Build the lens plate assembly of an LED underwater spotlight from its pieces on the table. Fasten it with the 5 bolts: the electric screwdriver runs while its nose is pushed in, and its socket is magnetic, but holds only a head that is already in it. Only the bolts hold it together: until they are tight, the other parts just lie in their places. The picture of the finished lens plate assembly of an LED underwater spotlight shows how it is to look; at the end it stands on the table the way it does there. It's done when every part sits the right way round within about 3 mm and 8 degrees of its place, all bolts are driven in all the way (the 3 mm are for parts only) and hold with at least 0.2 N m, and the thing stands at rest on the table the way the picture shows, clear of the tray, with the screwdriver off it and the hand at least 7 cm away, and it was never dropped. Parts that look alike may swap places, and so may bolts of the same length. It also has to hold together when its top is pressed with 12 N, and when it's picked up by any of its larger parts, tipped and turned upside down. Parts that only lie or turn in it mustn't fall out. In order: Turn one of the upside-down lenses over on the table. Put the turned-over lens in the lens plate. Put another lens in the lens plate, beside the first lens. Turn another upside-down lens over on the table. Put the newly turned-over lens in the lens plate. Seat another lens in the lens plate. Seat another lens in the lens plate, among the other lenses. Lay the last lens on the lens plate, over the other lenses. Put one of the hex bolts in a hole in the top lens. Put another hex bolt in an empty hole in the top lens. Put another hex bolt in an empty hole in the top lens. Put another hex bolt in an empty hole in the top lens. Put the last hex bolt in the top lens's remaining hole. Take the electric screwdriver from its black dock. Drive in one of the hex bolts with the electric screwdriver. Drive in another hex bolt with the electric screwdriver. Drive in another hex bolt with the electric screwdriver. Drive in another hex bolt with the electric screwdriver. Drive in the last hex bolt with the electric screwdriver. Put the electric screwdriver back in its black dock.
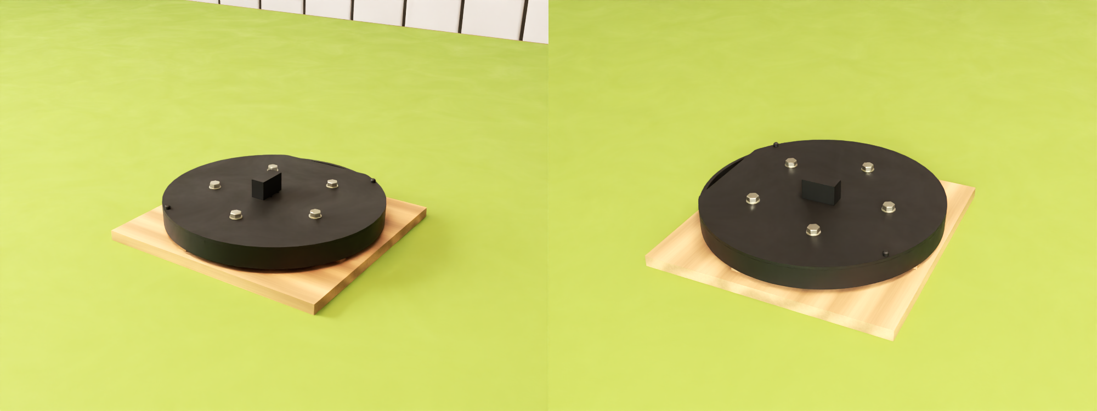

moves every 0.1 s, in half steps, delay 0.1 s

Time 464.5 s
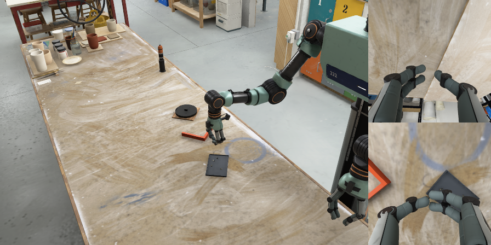C535 R519756581500600500556500417000t500491629i512507631m488506630e592709612 L607720429473593474562496422017t500518646i512484646m488484646e690707459

R467502599500456500500
R469500587500460500500
R473500575499466502500
R482498553499476502500
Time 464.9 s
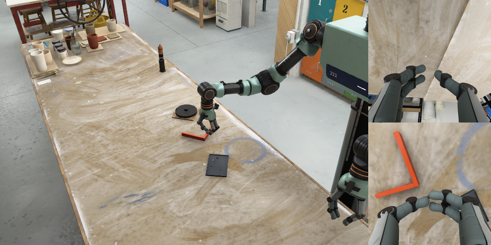C535 R512757601501600500579500439000t500491629i512507631m488506630e587704626 L607720429473593474562496422017t500518646i512484646m488484646e690707459

R491496535502486501500
R497496514502494501500
hold
hold
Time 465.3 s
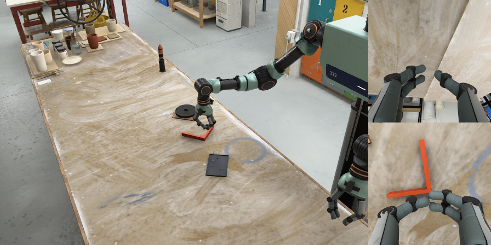C535 R509757609500600500586500449000t500491629i512507631m488506630e586702630 L607720429473593474562496422017t500518646i512484646m488484646e690707459

hold
hold
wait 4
B500495500
B500484500
